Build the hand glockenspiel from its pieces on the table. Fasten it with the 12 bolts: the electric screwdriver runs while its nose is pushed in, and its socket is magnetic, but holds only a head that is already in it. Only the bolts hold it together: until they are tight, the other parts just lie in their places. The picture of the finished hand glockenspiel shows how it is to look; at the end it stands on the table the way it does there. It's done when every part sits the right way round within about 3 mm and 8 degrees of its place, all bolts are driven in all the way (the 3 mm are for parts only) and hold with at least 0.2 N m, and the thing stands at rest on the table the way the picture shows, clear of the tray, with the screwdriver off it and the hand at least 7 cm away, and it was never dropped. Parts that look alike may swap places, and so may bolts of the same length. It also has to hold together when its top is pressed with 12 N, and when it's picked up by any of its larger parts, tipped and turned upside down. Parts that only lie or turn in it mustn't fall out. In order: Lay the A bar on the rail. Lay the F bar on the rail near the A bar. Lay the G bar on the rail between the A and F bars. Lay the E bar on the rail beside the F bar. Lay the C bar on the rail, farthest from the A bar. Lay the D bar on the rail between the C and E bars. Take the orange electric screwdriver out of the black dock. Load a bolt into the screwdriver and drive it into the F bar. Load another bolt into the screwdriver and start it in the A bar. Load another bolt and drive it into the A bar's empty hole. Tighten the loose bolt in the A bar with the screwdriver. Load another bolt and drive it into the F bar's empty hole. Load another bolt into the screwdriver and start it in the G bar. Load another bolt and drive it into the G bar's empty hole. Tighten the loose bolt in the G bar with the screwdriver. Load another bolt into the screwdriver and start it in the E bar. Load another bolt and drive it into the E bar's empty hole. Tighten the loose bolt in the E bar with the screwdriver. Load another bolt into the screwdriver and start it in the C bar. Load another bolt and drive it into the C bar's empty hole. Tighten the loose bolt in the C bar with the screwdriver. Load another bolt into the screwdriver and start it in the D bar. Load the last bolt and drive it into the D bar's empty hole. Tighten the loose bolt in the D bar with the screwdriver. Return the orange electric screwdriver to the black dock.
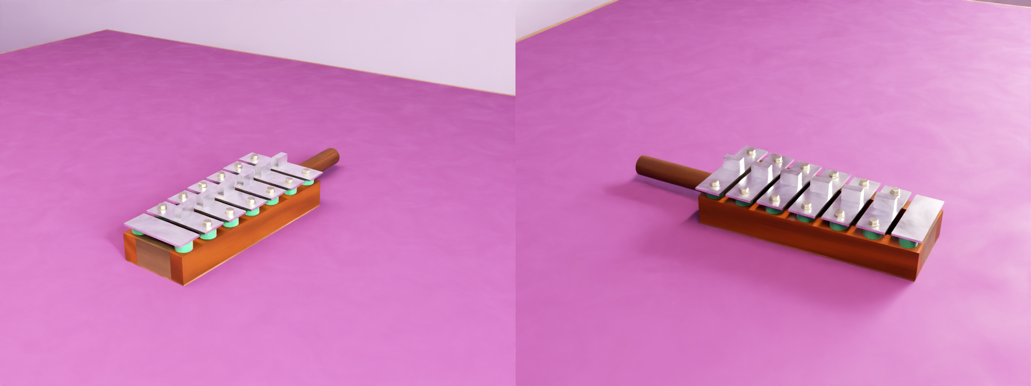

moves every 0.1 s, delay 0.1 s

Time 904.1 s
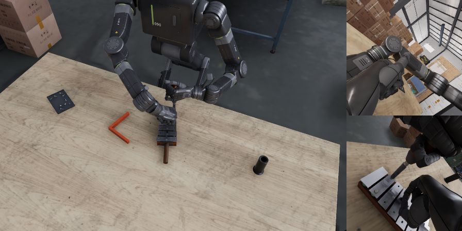C551 R498764454499600500597500522000t518540605i520551607m507544564r490542557l478541552e438701510 L494721479422491561561510579000t566406579i521464569m505469564r489470563l470450574e588748531

L499502501
L499503501
L498503501
L498503501
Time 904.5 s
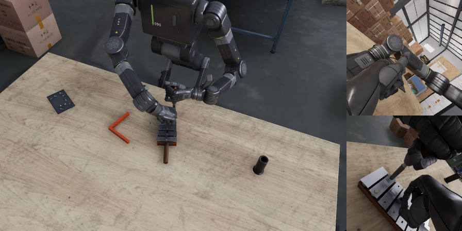C551 R498764454499600500597500522000t518540605i520551607m507544564r490542557l478541552e438701510 L493722479422491562561510579000t566406579i522464569m505469564r489470563l470450574e588748532

L499504501m500498496l500500499
L499504500
L500504500
L500504500
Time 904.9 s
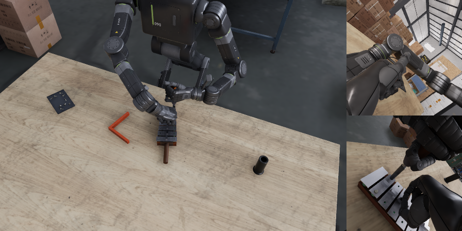C551 R498764454499600500597500522000t518540605i520551607m507544564r490542557l478541552e438701510 L493723480422492562561510579000t566406579i522464569m505469564r489470563l470450574e588748532

hold
L500503500
L500503500
L500504500
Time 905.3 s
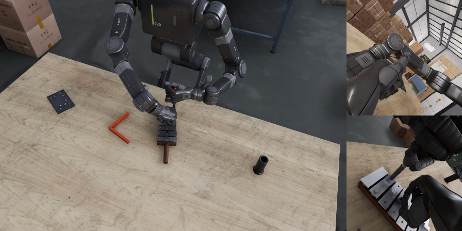C551 R498764454500600500598500522000t518540605i520551607m507544564r490542557l478541552e438701510 L494723480422492562561511579000t566406579i522464569m505469564r489470563l470450574e588748532

hold
hold
L499504500
hold
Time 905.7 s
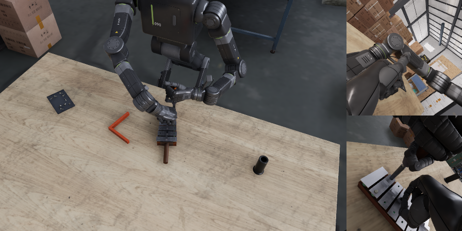C551 R498764454499600500598500522000t518540605i520551607m507544564r490542557l478541552e438701510 L494723480422492562561511579000t566406579i522464569m505469564r489470563l470450574e587748532

hold
L499504500
hold
hold
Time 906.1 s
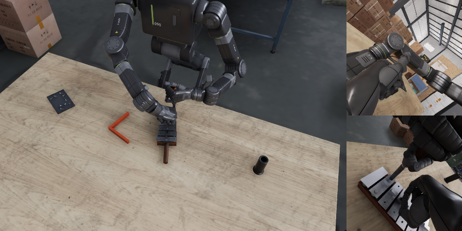C551 R498764454499600500597500522000t518540605i520551607m507544564r490542557l478541552e438701510 L493724480421493561561511579000t566406579i522464570m505469564r489470564l470449574e588748533

Lm500498495
hold
hold
hold
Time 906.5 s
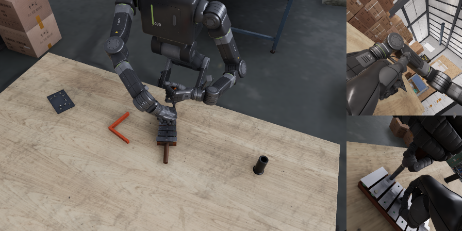C551 R498764454499600500598500522000t518540605i520551607m507544564r490542557l478541552e438701510 L493724480422493562561511579000t566406579i522464569m505469563r489470563l470450574e588748533

hold
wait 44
L500501499
L500498499
L500493500
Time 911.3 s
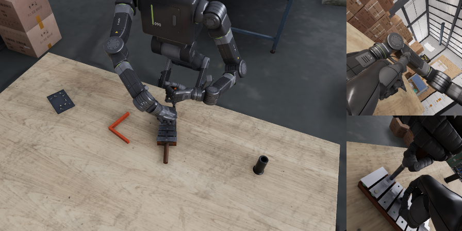C551 R498764454499600500597500522000t518540605i520551607m507544564r490542557l478541552e438701510 L494723480422493562561511579000t566406579i522465569m505469563r489470563l470450574e588748532

L500489500
L499486500
L498486501
L498490501
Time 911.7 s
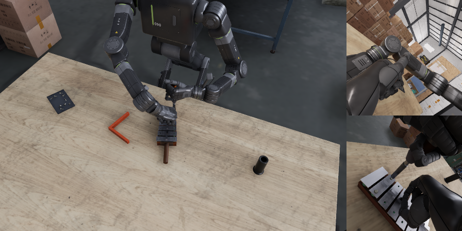C551 R498764454499600500597500522000t518540605i520551607m507544564r490542557l478541552e438701510 L493719480422491562561510579000t566406579i521465569m505469563r489470563l470450574e588747531

L499493501
hold
hold
hold
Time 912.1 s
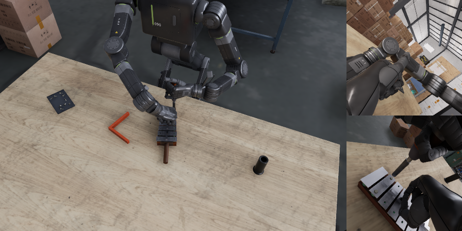C551 R498764454499600500597500522000t518540605i520551607m507544564r490542557l478541552e438701510 L493717480422491562561510579000t566406579i521465569m505469563r489470563l470450574e589747530

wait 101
R499501501
R499498501
R497494501500501500500
R495489502500503500500
